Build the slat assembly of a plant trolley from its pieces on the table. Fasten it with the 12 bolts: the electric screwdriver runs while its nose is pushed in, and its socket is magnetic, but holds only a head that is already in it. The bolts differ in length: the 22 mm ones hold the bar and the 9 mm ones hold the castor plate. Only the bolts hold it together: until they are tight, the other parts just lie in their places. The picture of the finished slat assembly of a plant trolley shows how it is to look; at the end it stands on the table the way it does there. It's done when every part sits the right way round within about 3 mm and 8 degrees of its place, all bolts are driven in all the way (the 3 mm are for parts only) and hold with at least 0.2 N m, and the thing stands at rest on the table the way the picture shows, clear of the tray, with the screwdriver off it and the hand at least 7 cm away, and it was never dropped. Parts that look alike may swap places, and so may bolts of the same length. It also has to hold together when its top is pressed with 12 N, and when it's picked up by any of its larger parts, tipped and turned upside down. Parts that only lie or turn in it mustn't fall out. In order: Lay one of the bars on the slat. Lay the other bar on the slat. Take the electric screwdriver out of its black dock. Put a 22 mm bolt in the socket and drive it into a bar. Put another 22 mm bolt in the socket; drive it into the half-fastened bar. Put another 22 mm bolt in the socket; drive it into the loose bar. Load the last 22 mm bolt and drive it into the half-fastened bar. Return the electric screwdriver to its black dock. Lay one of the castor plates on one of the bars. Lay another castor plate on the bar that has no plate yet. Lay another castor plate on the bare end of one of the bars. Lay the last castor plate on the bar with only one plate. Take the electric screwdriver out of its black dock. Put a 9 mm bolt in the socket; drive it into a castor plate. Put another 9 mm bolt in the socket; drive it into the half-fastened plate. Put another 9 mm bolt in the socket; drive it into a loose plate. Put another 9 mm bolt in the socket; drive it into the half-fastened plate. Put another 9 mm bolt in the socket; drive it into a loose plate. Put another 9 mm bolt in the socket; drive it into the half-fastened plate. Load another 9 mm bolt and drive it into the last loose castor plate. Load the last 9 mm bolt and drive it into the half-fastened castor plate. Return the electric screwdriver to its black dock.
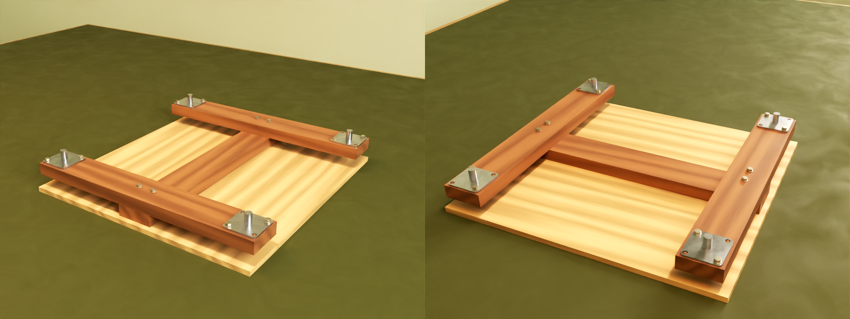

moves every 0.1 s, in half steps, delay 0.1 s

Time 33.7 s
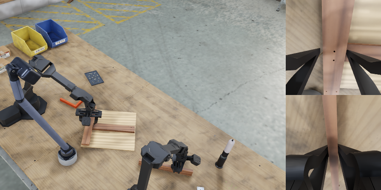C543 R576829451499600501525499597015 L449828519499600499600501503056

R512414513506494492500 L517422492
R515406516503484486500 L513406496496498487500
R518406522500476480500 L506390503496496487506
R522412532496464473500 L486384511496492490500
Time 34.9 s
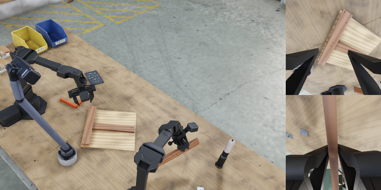C543 R583800465540591498467516593015 L445790527518598493587487548062

R510374579495444446500 L564338535463408455500
R504368579497446445500 L560336536460412458500
R496362576497448442500 L559342541458418460500
R486356578497450442500 L564364538462428464500
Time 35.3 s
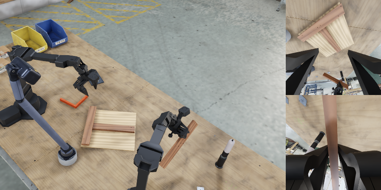C543 R584785476562578508447534578015 L455769532540591491548488587062

R477354577498452441500 L579394533467440468500
R467364581497452442500 L593434522475456477500
R457382585494454445500 L606474512482470484500
R447404590490454446500 L600496506488480487500
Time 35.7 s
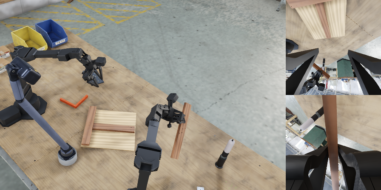C543 R580768488578558524442555560015 L467757536555583491516500599062

R439428595485452447500 L589506500492488489500
R430448598481452449500 L566506500
R420462599480450447500 L542502501
R410474600478450449500 L523492503
